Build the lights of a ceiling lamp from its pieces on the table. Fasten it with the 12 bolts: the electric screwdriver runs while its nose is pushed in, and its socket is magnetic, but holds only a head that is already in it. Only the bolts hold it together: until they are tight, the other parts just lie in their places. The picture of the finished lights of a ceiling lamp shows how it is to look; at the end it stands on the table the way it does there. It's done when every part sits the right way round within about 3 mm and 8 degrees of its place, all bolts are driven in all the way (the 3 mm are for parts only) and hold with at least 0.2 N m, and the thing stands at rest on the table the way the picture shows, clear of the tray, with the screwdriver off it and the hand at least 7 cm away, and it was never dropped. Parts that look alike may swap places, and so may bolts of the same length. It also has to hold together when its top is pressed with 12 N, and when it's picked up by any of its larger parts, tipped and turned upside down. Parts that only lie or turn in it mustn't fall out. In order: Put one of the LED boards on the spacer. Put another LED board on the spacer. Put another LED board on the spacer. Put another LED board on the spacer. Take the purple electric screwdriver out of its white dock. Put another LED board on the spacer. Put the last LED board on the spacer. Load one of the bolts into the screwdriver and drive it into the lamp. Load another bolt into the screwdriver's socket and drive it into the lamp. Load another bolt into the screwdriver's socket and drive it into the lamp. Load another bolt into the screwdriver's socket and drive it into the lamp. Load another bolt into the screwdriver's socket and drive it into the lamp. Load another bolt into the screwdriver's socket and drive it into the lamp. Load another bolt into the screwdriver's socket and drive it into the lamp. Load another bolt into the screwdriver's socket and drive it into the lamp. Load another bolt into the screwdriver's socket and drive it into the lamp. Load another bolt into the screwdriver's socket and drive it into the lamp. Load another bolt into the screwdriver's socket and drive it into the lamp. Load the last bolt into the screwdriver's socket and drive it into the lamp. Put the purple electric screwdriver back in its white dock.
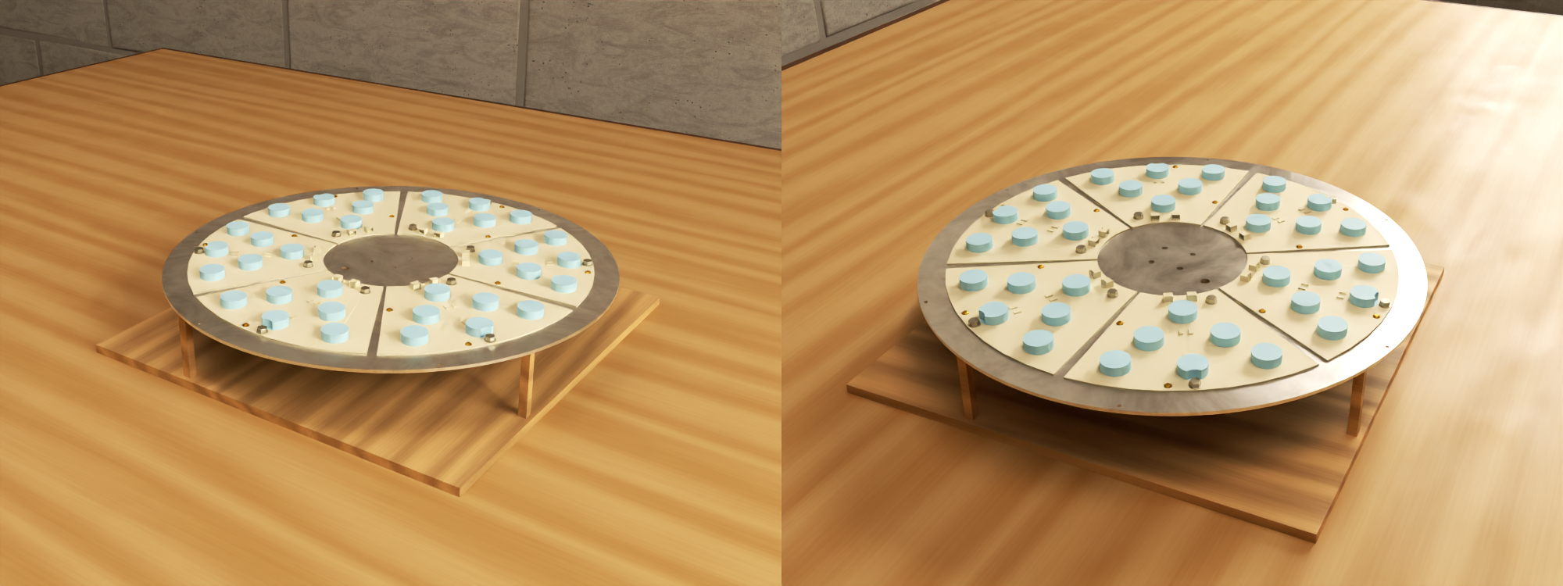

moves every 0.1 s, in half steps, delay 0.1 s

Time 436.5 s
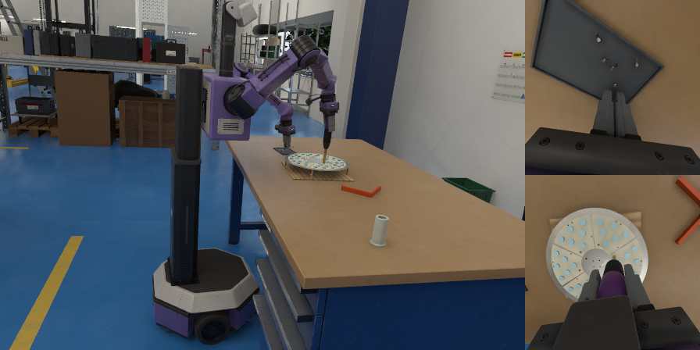C517 R582574694520598506525501403035e536491620 L544624808514598512434501575006e467523811

L499496498520504477500
L498494496525506470500e462504510
L498494496525506470500
L500494496519504475500
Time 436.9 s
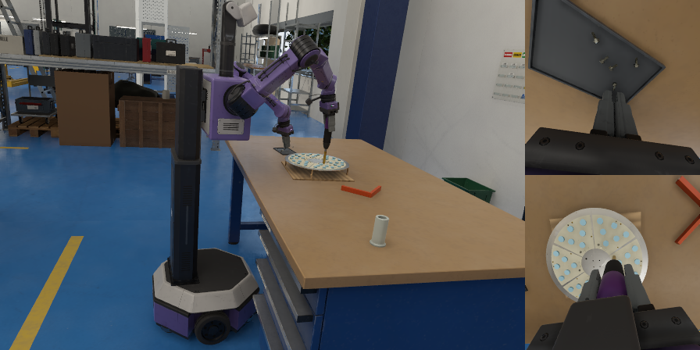C517 R582574694520598506525501403035e536491620 L544623808527594522436500577006e462523812

hold
L501498497505502493500
hold
hold
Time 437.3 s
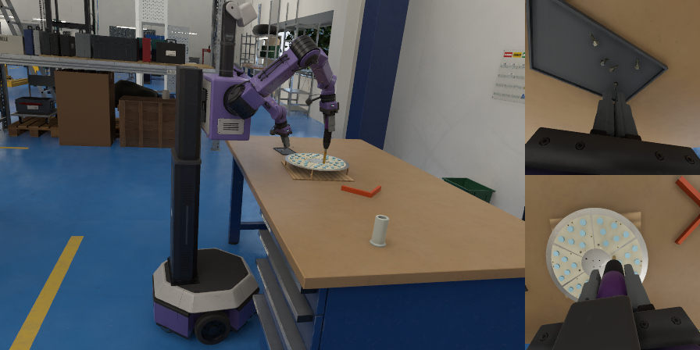C517 R582574694520598506525501403035e536491620 L544623807533591526437501577006e460524813

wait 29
L500500500
L500504500500496500500
L501510502500494500500
L501514502500492500500
L501516502502492499500
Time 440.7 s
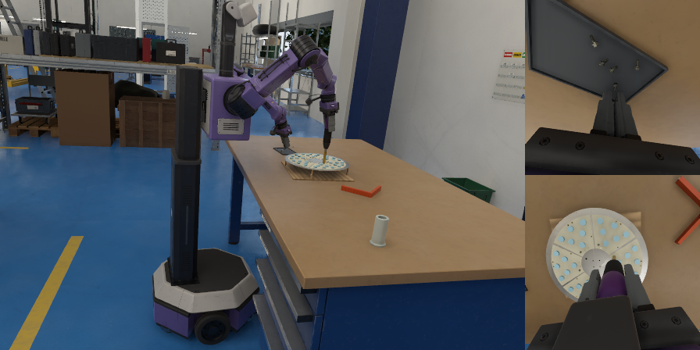C517 R582574694520598506525501403035e536491620 L544624807532591527435501576006e461524812

L500512500
L497510499
hold
hold
